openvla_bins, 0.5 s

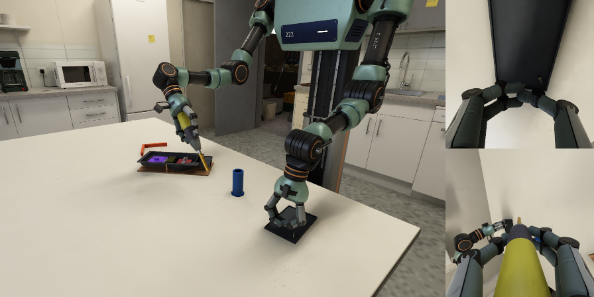R -98 -41 785, 42 88 -22, -47 42 78, 28, tips 0 -24 145, 12 21 146, -12 21 146. L 161 213 673, -16 94 29, 75 31 -59, 0, tips 0 4 128, 12 -4 130, -12 -2 129. Base. Camera 1221, 0 -94 -35

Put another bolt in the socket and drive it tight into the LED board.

128 128 128 128 128 128 27 128 128 128 128 128 128 128 128 128 125 110 123 133 115 127 0 128 129 130 128 126 130 128 127 129 128 128 128
